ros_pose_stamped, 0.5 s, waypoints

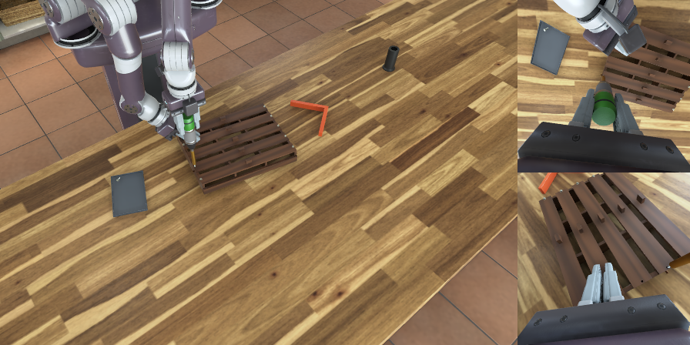R 318 6 61, 29 61 -74, 91 -42 1, 8. L 413 -40 215, -3 0 -100, -1 100 0, 33. Base. Camera 1205 -315 1022, -54 34 -77, 52 85 1
right_pose: {position: {x: 0.3177, y: 0.0062, z: 0.0612}, orientation: {x: -0.785, y: -0.503, z: -0.306, w: 0.191}}
right_gripper: {position: 0.0081}
left_pose: {position: {x: 0.4126, y: -0.0402, z: 0.2152}, orientation: {x: 0.003, y: -1.000, z: 0.000, w: 0.016}}
left_gripper: {position: 0.0332}
base: {forward: 0.0000, left: 0.0000, turn_left: 0.000}

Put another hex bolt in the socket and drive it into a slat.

right_pose: {position: {x: 0.3168, y: 0.0070, z: 0.0586}, orientation: {x: -0.786, y: -0.503, z: -0.304, w: 0.191}}
right_gripper: {position: 0.0091}
left_pose: {position: {x: 0.4131, y: -0.0416, z: 0.2123}, orientation: {x: 0.003, y: -1.000, z: 0.000, w: 0.016}}
left_gripper: {position: 0.0000}
base: {forward: 0.0000, left: -0.0001, turn_left: 0.000}
